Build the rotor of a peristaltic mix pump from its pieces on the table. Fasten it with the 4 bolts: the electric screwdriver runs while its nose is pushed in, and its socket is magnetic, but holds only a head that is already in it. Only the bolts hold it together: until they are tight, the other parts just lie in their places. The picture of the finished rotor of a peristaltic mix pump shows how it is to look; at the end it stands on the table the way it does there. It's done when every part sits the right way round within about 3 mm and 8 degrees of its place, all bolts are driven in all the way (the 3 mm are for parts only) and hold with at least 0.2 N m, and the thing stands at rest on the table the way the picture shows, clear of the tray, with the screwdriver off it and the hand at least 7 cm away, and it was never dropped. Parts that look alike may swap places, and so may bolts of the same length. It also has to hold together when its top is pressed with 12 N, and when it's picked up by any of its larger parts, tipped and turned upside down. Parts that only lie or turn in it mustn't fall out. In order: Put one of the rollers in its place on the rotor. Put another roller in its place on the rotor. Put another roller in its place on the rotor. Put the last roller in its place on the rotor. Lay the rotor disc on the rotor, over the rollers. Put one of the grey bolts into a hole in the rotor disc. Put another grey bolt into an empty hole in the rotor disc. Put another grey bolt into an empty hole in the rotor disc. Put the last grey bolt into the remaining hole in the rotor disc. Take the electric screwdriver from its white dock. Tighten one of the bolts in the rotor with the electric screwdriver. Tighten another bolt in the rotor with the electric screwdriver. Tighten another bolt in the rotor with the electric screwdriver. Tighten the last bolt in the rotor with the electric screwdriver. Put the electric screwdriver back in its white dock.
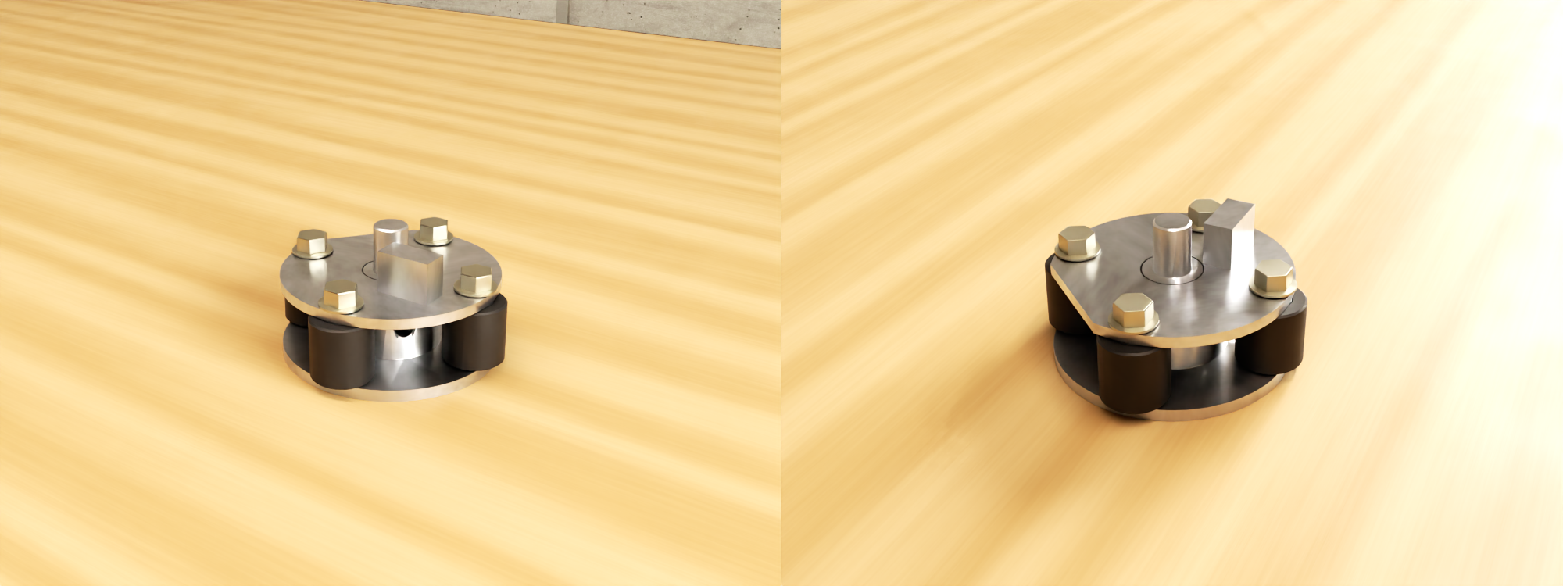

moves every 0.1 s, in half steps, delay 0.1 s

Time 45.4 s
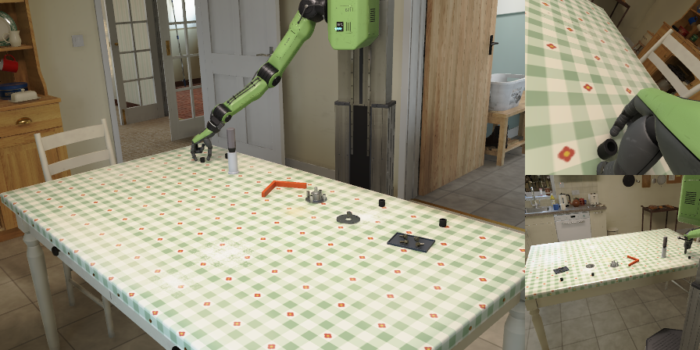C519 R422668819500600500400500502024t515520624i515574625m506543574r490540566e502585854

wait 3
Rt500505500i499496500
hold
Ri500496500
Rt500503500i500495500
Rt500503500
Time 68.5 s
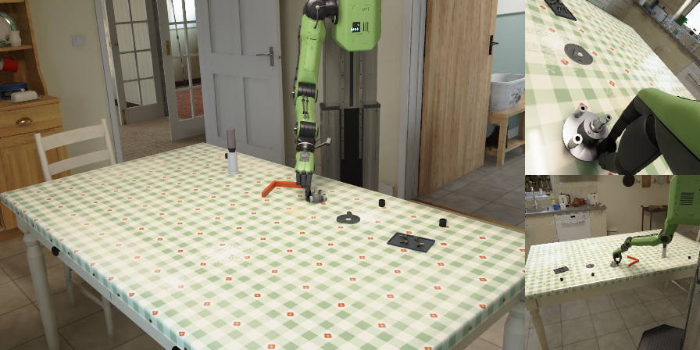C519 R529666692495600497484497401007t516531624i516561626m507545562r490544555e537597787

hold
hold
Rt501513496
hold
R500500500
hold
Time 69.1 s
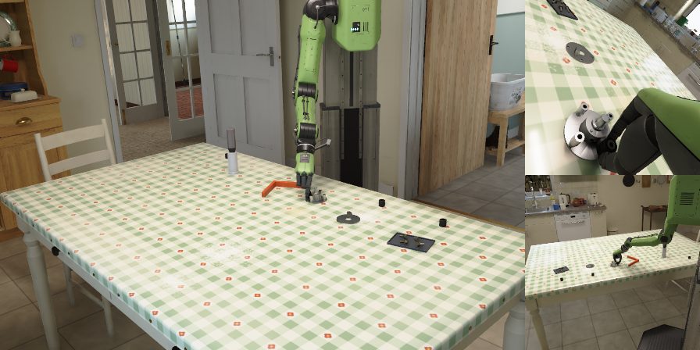C519 R529667692495600497485496401007t516531624i516561626m507545562r490544555e537597787

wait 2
Rt501506498i501494498
Rt500499500i500501500
Rt500498500i500502500
Rt500497500i500502500
Rt500497500i500503500
Rt500496500i500506500m500499503r500499503
Rt500498500i499505499m500499506r500497506
Rm500500507r500497506
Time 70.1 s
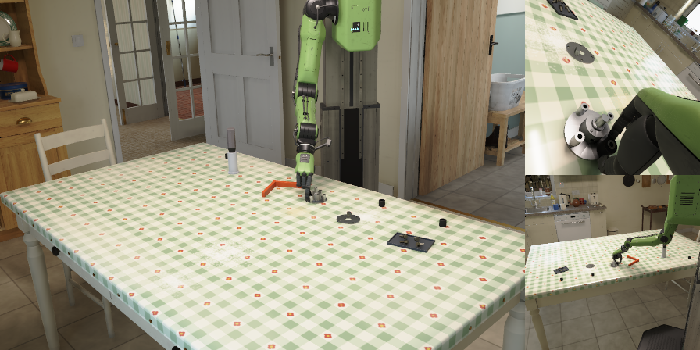C519 R529667692495600497485497401015t516526624i516568626m507544564r490543557e537597787

Rm500500506r500498506
Rm499500505r500500505
Rm499500502r500500503
Rm500500502
Rm500500502r500500501
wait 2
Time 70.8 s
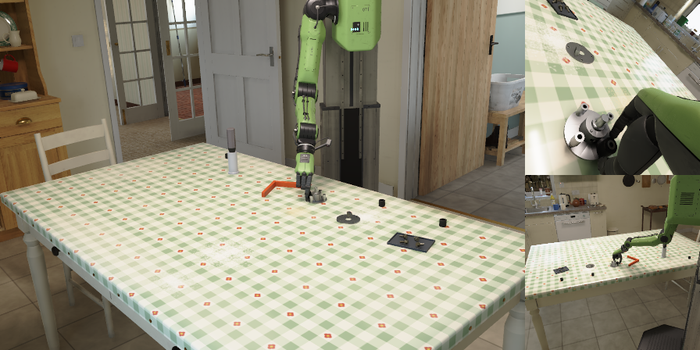C519 R529667692495600497485496401016t516525624i515570625m506544574r490540566e537597787

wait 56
R500494500
R500476500500502500500
R500460503t500491500i500508500
R499450513501506499500t500484500i500514500
R497452533501510496500
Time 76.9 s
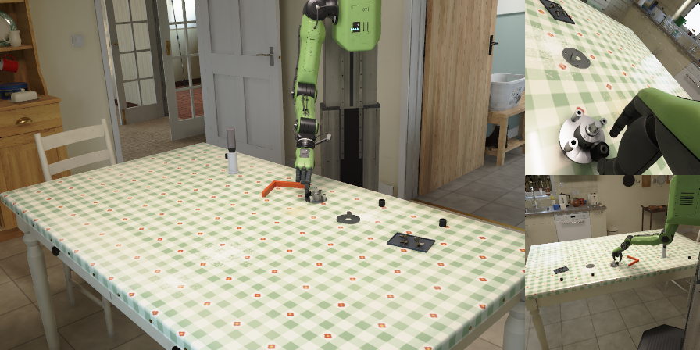C519 R529659693495600498482497402028t515517624i515577625m506544574r490540566e536597790

R494460558503512494500
R495470578506516494500
R494478585507516493500
R496484576506514494500
R499488557504510496500
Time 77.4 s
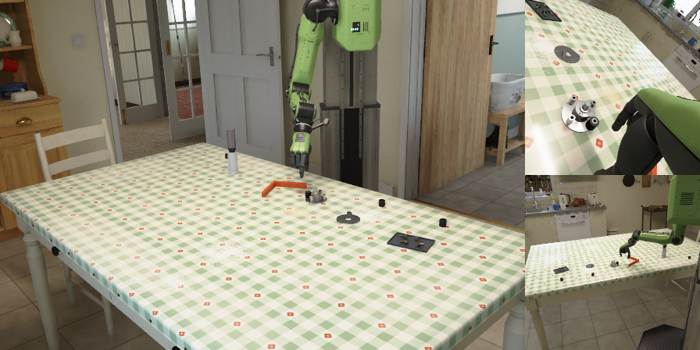C519 R528651711500600501470501405039t515509624i515584625m506544574r490540566e532599805

R499494535504508498500
R500498514504504498500
R500500503
R501500499500500500500
hold
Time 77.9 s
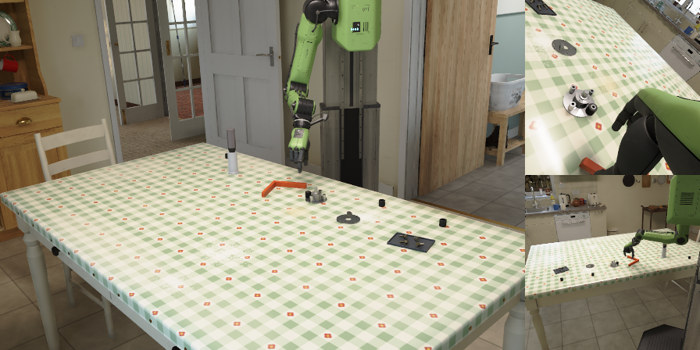C519 R528650717502600504466504406039t515509624i515584625m506544574r490540566e529598812

hold
B499500498
R494500503 B492500490
R482500513500504500500 B482500475
R465498528499510501500 B471501459
R457498539499514501500 B461502446
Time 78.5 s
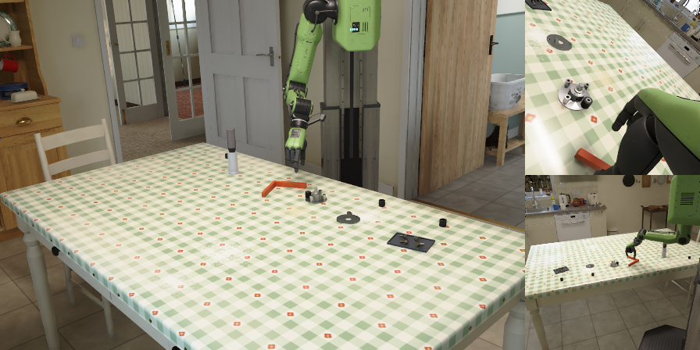C519 R523651723501600504462504408039t515509624i515584625m506544574r490540566e527598819

R457498542499514501500 B454503437
R467498535499510501500 B450503432
R478498523499508501500 B448503430
R488498513 B448503430
B452503434
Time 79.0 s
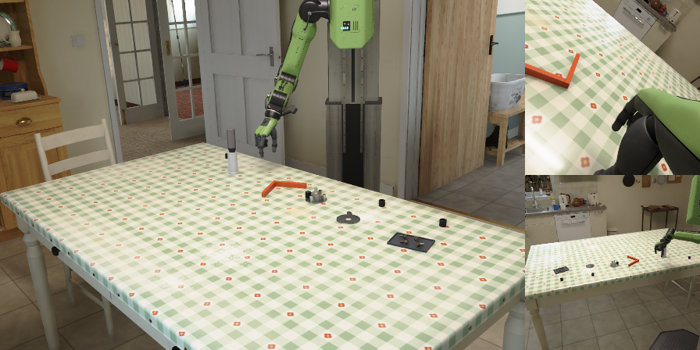C519 R494650777501600502433503426039t515509624i515584625m506544574r490540566e523594867

R503500494500498500500 B458503443
R511500477500494500500 B466502455
R519500460501490499500 B476501470
R524500448501488499500 B488501485
R524500446501488499500
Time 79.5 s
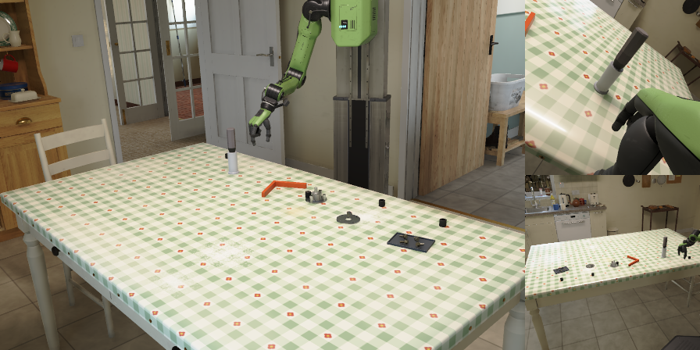C519 R490650816502600502422502438039t515509624i515584625m506544574r490540566e535595898

R523502453501488499500
R516502468501492499500
R510498487
R506498497
hold
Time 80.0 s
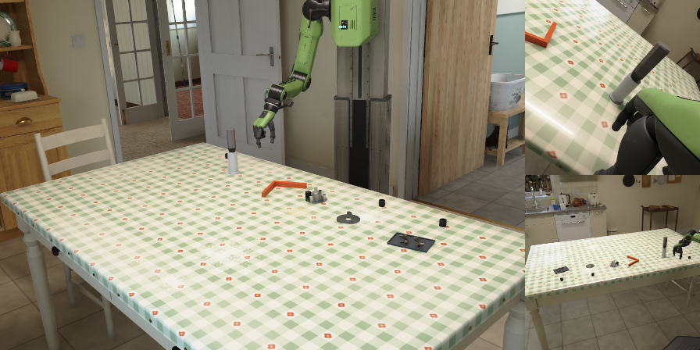C519 R494650807503600503427504432039t515509624i515584625m506544574r490540566e539598891

R500502497500500500500
hold
hold
R501498501
R500500500 B500500500
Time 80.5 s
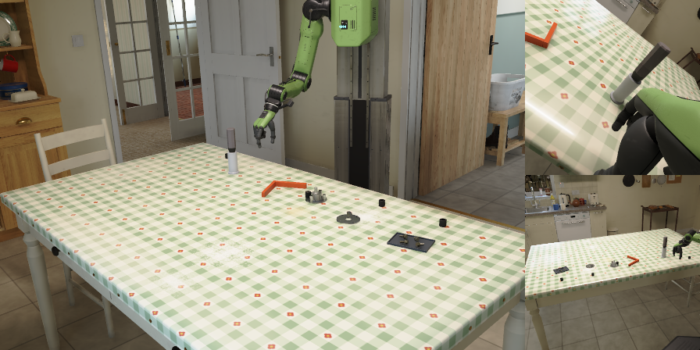C519 R495650807503600502427504432039t515509624i515584625m506544574r490540566e539598891

hold
hold
hold
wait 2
R493500504500502500500
R475502512500510500500
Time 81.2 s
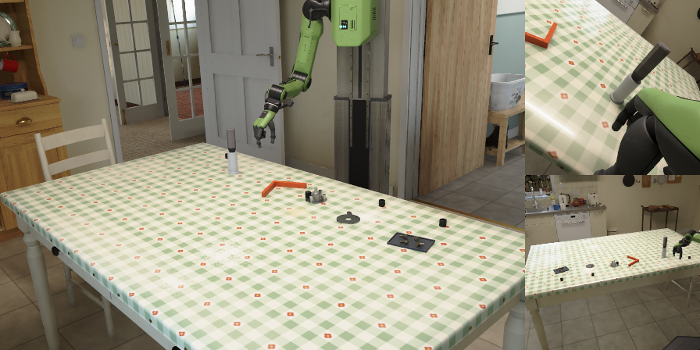C519 R495650807503600502427504432039t515509624i515584625m506544574r490540566e539598891

R454504522500518500500
R430506533501526501500
R413506542501534501500
R408506548501538501500
R411504550501536501500
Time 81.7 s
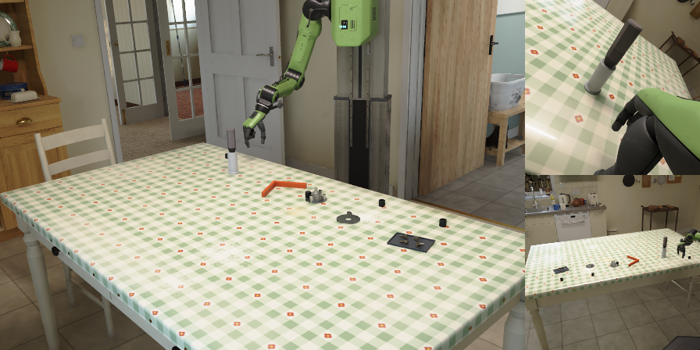C519 R480652814503600502415504447039t515509624i515584625m506544574r490540566e530595893

R414502550500536503500
R416498550499536504500
R421496551499536504500
R430496547499532504500
R449496534499522504500
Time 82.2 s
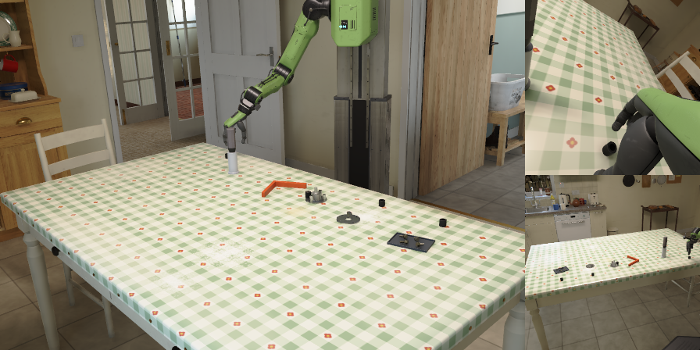C519 R456652828501600501402502482039t515509624i515584625m506544574r490540566e516588895

R468496522500514503500
R486496512
hold
hold
hold
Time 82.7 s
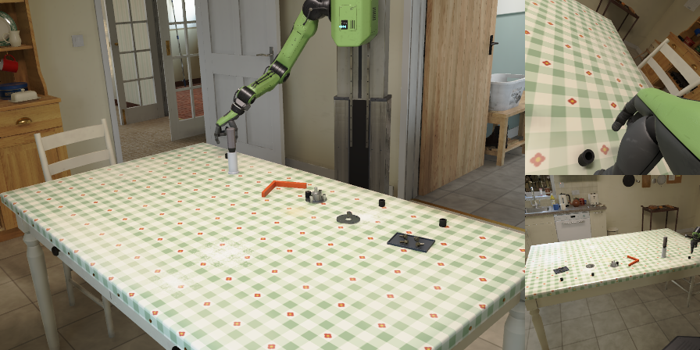C519 R450652832500600500400500491039t515509624i515584625m506544574r490540566e514587895

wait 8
R500502500t500507500i500494500
R500514497500494500500
R500528492500488500500
R501538490500482500500t500504500i500496500
R503544489500482500500i500496500
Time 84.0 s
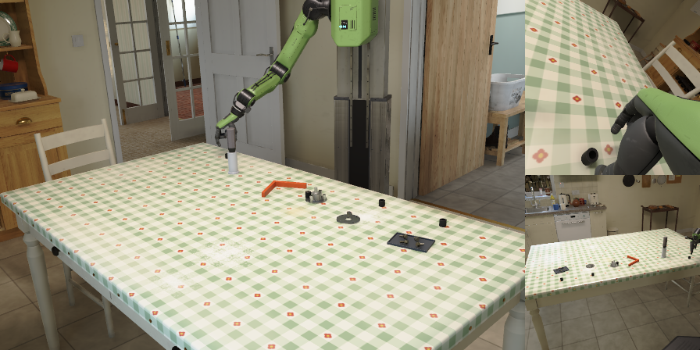C519 R450656831500600501401500485030t515516624i515578625m506544574r490540566e515588894

R501542493499484501500t500503500
R500536497499488501500t500510499i501490499m500500499r500500499
R500532500500492500500t501522495i502479495m500500497r500500497
R500526500500494500500t502529492i503472491m500500497
Rt500491502i499510502m500500502r500500501
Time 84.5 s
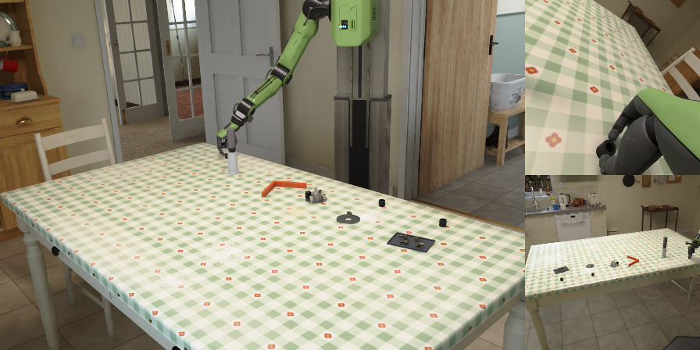C519 R450667830500600500404500472007t515531622i516561622m506544571r490540564e517590889

R501504501t500486503i499515503m500500502
Rt500485503i499517503m500500502
Rt500494501i500506501m500500501
R500500500t500500499i500499500
Rt500502499
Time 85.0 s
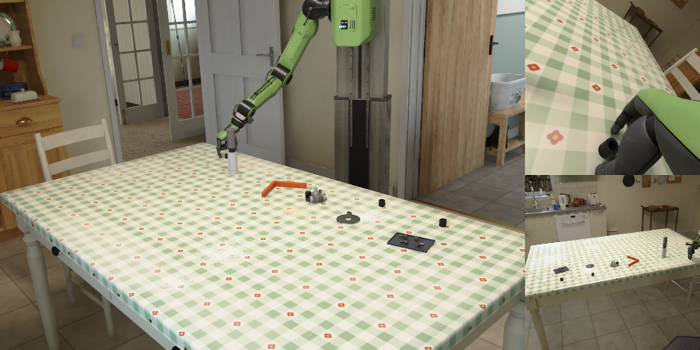C519 R450668830500600500404500472028t515517625i515577626m506543574r490540566e517590889

hold
Rt500503500i500497500
Rt500504500i500495500
Ri500494500
Rt500504500i500494500
Ri500494500
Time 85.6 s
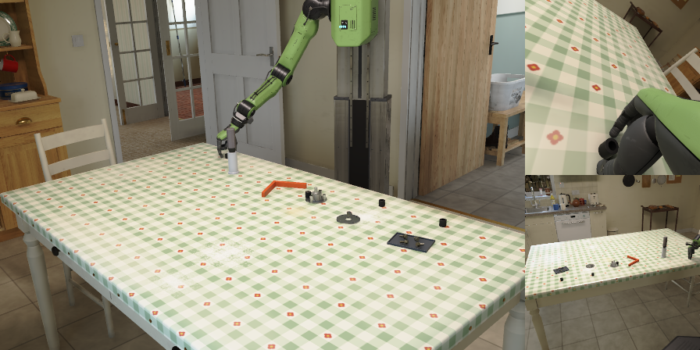C519 R450668830500600500404500472020t515522624i515571626m506543574r490540566e517590889

Rt500503500i500494500
Rt499504500i500494500
Ri500494500
Rt500504500i501494500
Rt500504500i501493500
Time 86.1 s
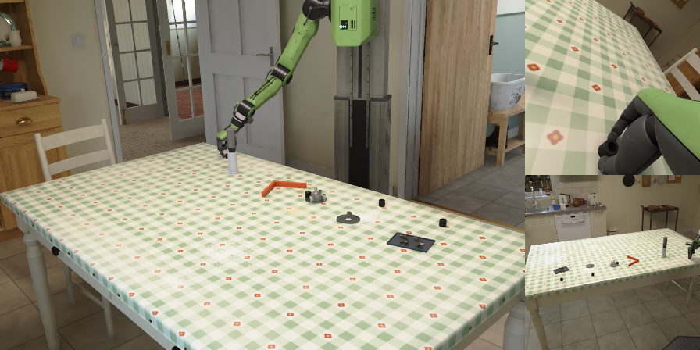C519 R450668830500600500404500472010t515527624i515562626m506544574r490540566e517590889

Ri501495498
Rt501509498i501490496m500500498r500500498
Rt502515495i502486494m500500497r500500497
Rm500500497r500500497
Rt501516495i502486495m500500497r500500497
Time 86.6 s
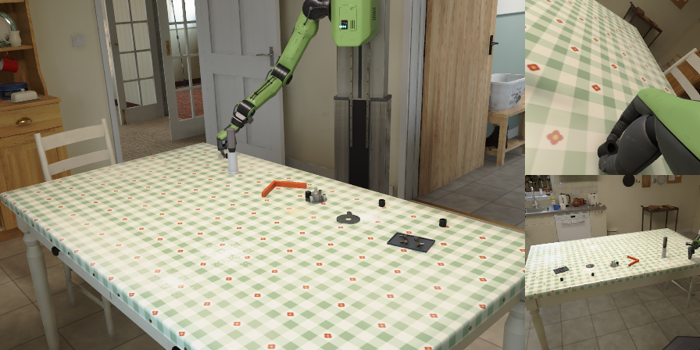C519 R450668830500600500404500472008t515528624i516559625m506544573r490540564e517590889

Rm500500497r500500497
Rt501515496m500500497r500500497
Rm500500497r500501497
Rt502515496m500500497r500501497
Rm500500497
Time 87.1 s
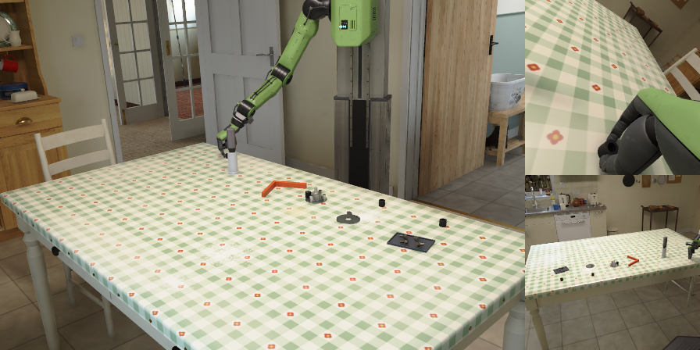C519 R450668830500600500404500472008t515528624i516559625m506544568r490541559e517590889

Rm500500497r500501498
Rm500500497
Rm500501498r500501499
Rm500501498r500501499
hold
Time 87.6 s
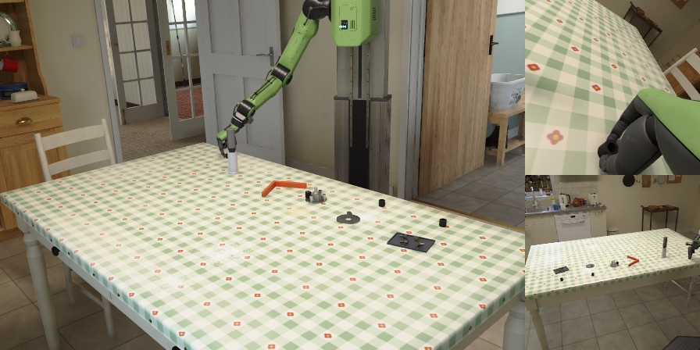C519 R450668830500600500404500472009t515528624i516559625m507545563r490543556e517590889

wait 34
Rt503516496
hold
Rt502515496
hold
hold
hold
hold
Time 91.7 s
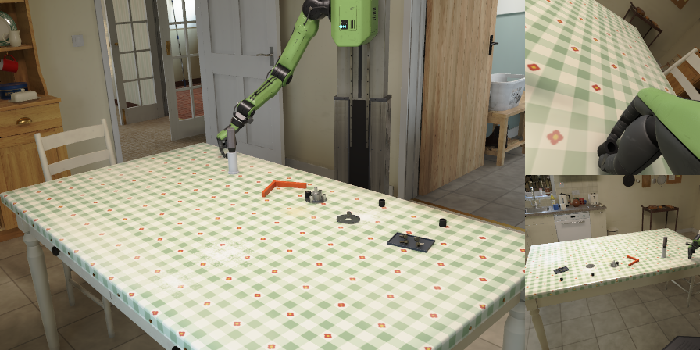C519 R450668830500600500404500472009t516528624i516559625m507545562r490543556e517590889

hold
hold
hold
hold
Rt501515496
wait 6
R501496499
R501482499500504500500t500515496
R504466496500506500500
R512452484
R523448475499496501500t502515496
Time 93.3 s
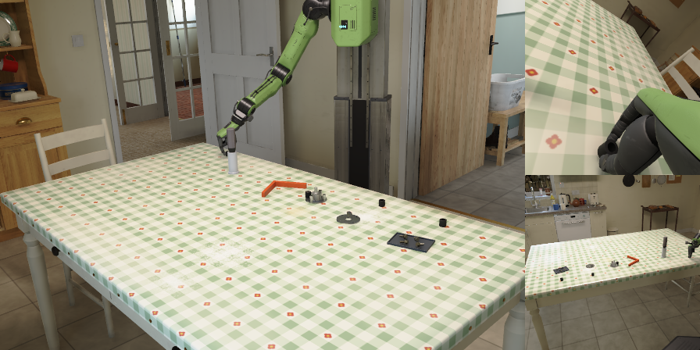C519 R450664829500600500403500474009t515528624i516559625m507545562r490543556e517590891

R540458461496484504500
R555474451494472503500
R568488449494468503500
R572496450494466503500
R577500451494466503500i502486496
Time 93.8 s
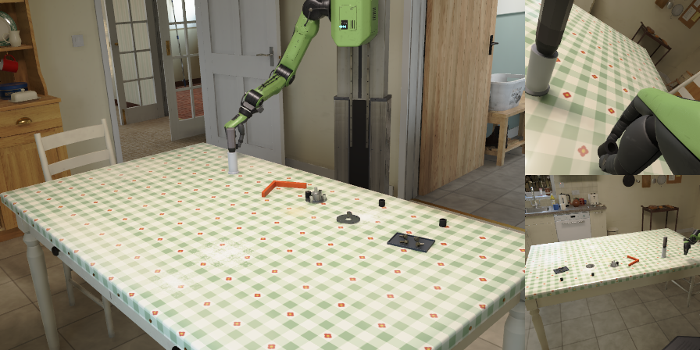C519 R462654819497600496409496458009t515528624i516559625m507545562r490543556e521591894

R579500451493466504500
R585502451490468504500
R588502451490468504500i503485495
R576498446492470506500
R561494442493474507500t501515496
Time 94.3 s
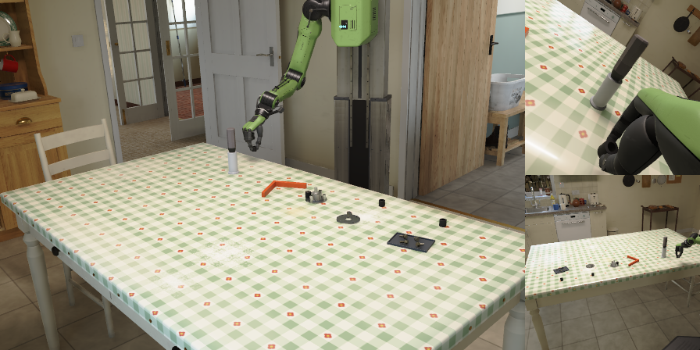C519 R483654806495599489426489433008t515529624i516559626m507545562r490543556e534596894

R540494449494482506500
R520496461496490504500
R509496479t502515496
R504498493499498501500
hold
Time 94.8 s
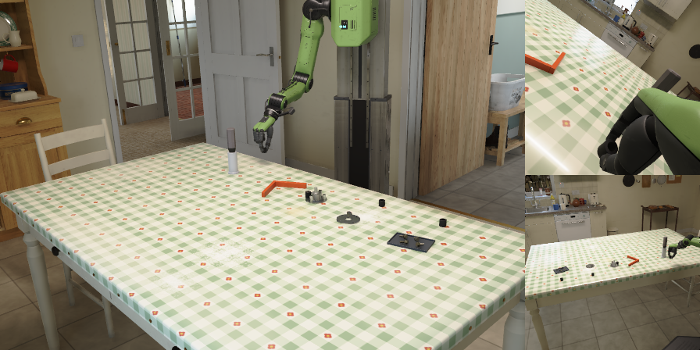C519 R492653794492598484438482424008t514529624i517560626m507545562r490543556e541599887

hold
Rt503515496
hold
R503500497 B503500506
R510500487500498500500 B510500517
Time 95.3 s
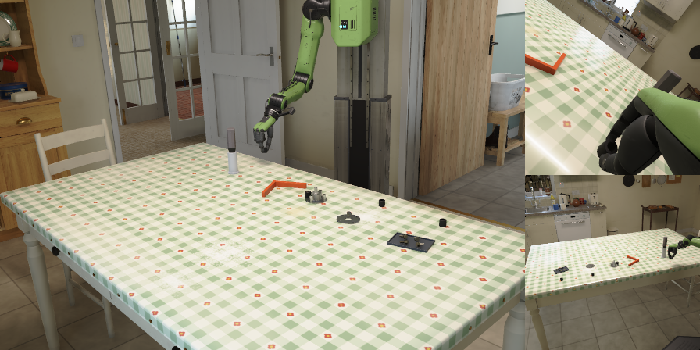C519 R493653794492598483438482423008t515529624i517560626m507545562r490543556e541599886

R519500471500494500500 B517500531
R529502458501492501500 B524501544
R534502455501490501500 B530502555
R534502461501490501500 B535502562
R530500471500492500500 B538502567
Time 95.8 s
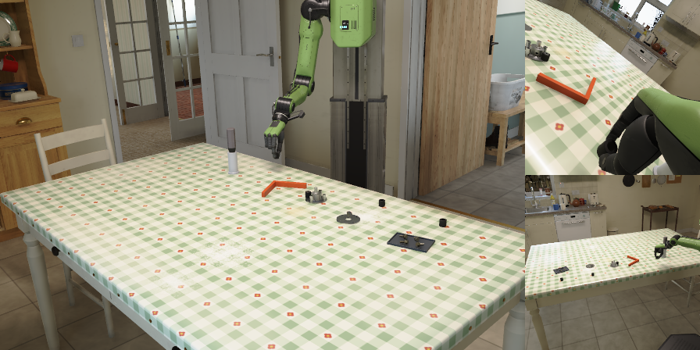C519 R510653760495598482457482412008t516529624i517560626m507545562r490543556e542600856

R526500481500494500500 B540503573
R522500485500494500500 B542503576
R518500490 B542503574
R506500497 B540503571
R496498504 B536503566
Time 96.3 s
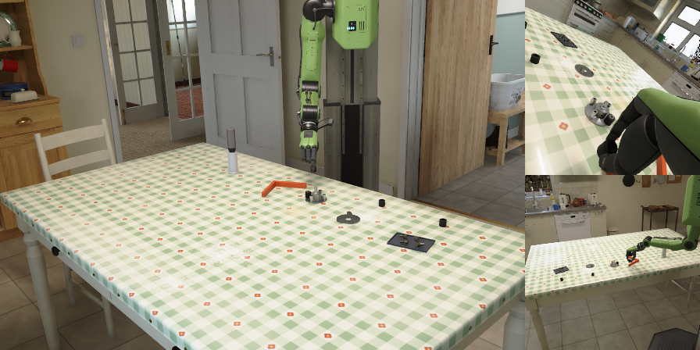C519 R545653714501598481487482402008t516529624i517560626m507545562r490543556e547601816

R486498509500504500500 B532502557
R476498513500506500500 B527502546
R465498514500508500500 B521501536
R459498514499508499500 B514501524
R454500517499510499500 B506501511
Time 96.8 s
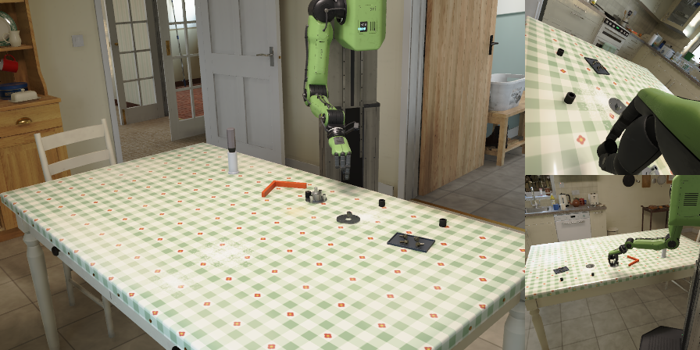C519 R564653694504598482501482402008t516529624i517560626m507545562r490543556e547600798

R451498517500510500500
R458496515500508500500
R473498511500506500500i501485494
R489500500
R497502497
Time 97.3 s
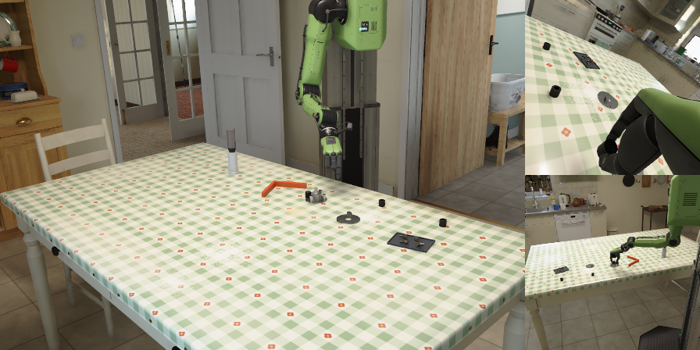C519 R556653696504598482495482402008t516529624i516559626m507545562r490543556e541599800

hold
R499498501
R497498503
hold
B500500500
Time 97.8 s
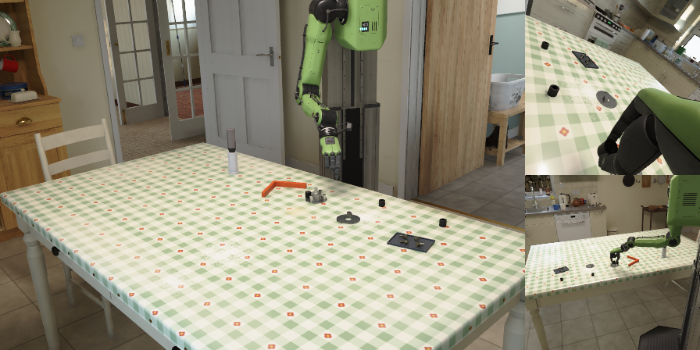C519 R555653696503598482495482402008t516529624i516559626m507545562r490543556e540599800

hold
hold
hold
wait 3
R493496490499500501500
R480492478497502503500t501515496
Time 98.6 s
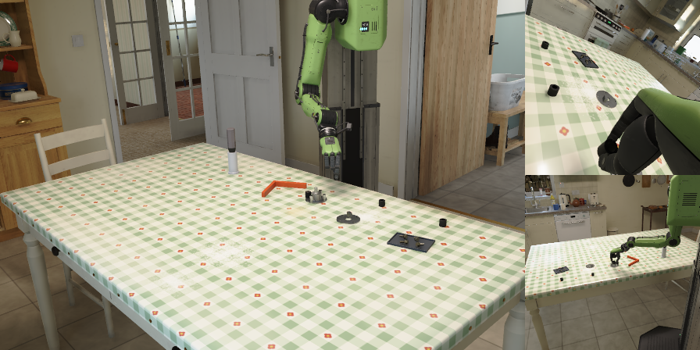C519 R555653696503598482495482402008t516529624i516559626m507545562r490543556e540599799

R464494463496502504500
R452502452496504507500
R454506456497504506500
R464506471499502504500
R478504485499502504500
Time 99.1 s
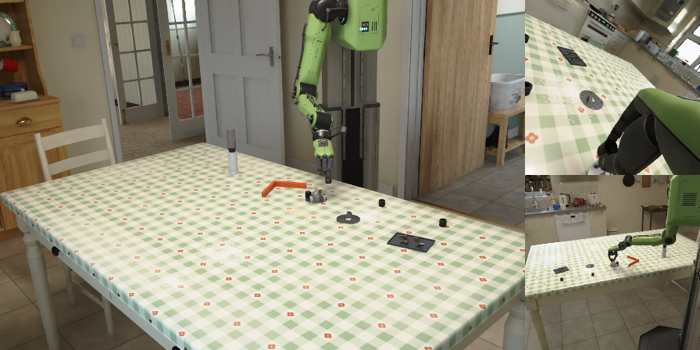C519 R545653685498598479493479403008t516529624i516559626m507545562r490543556e536597790

hold
hold
Rt500515496
hold
hold
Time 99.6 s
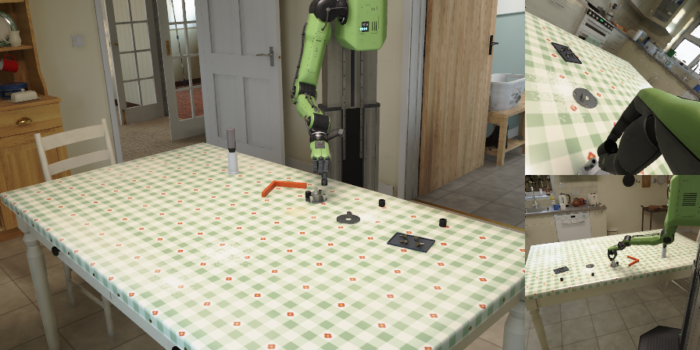C519 R543653684497598479493478403008t515529624i516559626m507545562r490543556e536597790

hold
Rt502515496
R500500500500500500500
hold
hold
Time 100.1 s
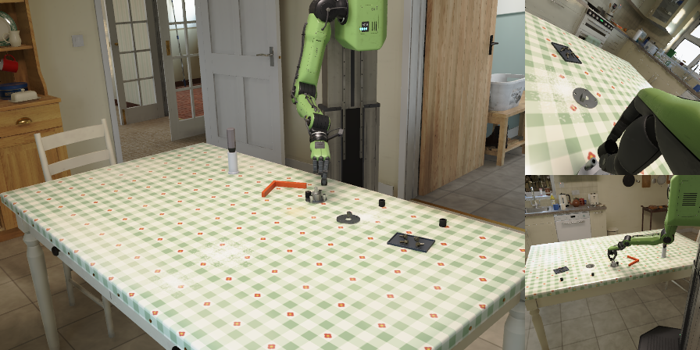C519 R543653684497598479493478403008t515529624i516559626m507545562r490543556e536597790

hold
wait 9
R500512500499498501500
R500524500497496500500
R500530500497496500500
R500526500
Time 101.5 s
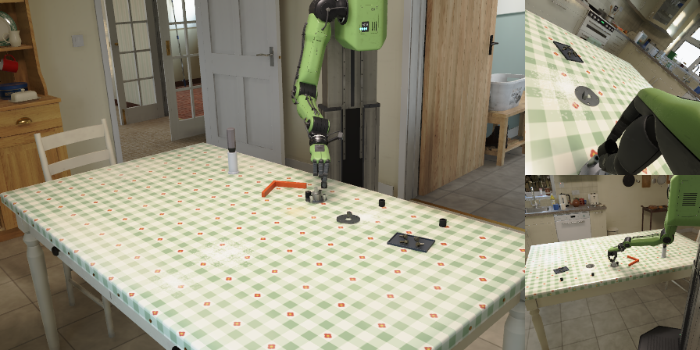C519 R543657684497597477495477403008t515529624i516559626m507545562r490543556e536597789

R500516500499498501500
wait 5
Rt501515496
hold
hold
hold
hold
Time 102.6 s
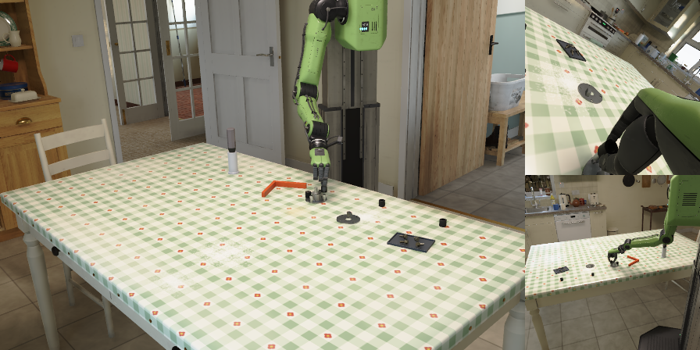C519 R543659684497597476496476403008t515529624i516559626m507545562r490543556e537597789

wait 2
R500502500
R500506500
R500508500
R500510497501502499500
R498508496
R498504496
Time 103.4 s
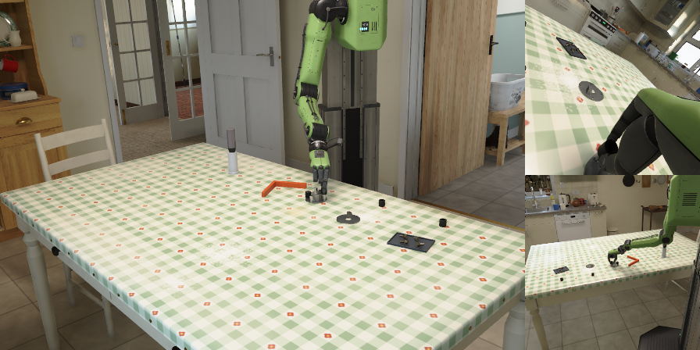C519 R543661684497597477495477403008t515529624i516559626m507545562r490543556e538597788

R500502497
R501500496503502500500
R500500494507504498500
R498500496510508498500
R500500497511508497500
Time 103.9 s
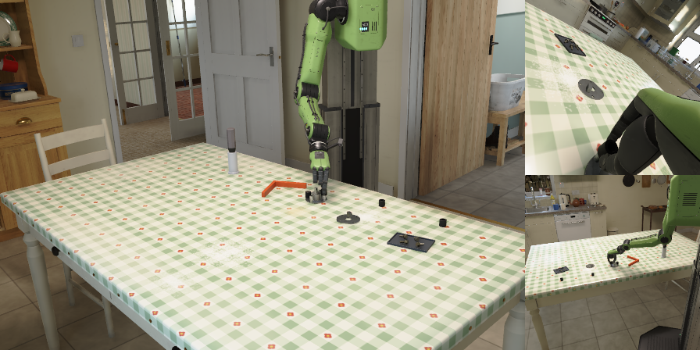C519 R543662683497598480493480402008t515529624i516559626m507545562r490543556e538597786

R501500496513508498500
R500502497513508498500
R500502497513508498500
R500502497513508498500
R500502497511506500500
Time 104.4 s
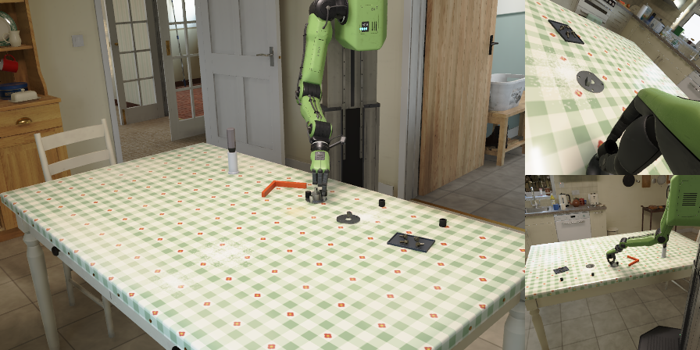C519 R543662683498600492485492401008t515529624i516559626m507545562r490543556e540596781

R500502497508504500500
R500502500i502486495
hold
hold
hold
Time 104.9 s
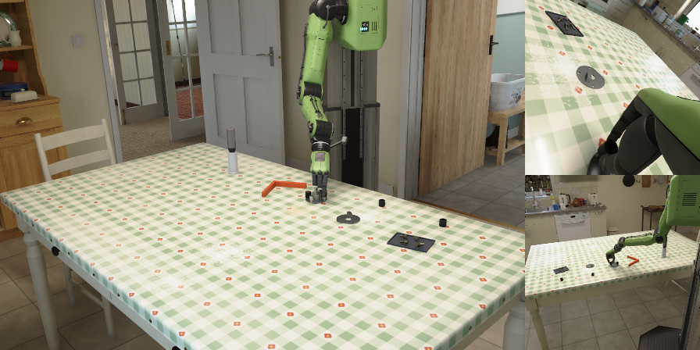C519 R543663682498600497482497402008t515529624i516559626m507545562r490543556e541595778

hold
hold
hold
hold
hold
R500502500
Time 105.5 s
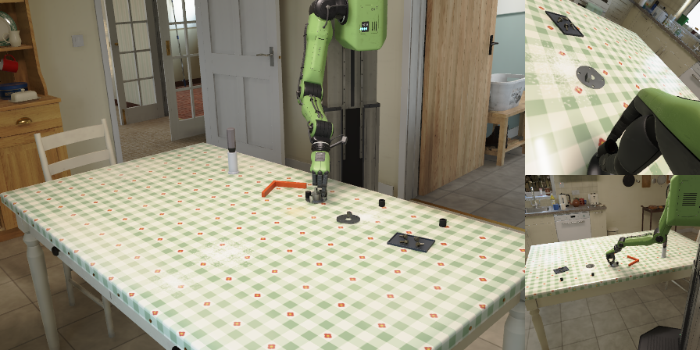C519 R543663682498600497482497402008t515529624i516559626m507545562r490543556e541595778

R500510500
R500516500
R500518500
R501514501500500500500
R501508501
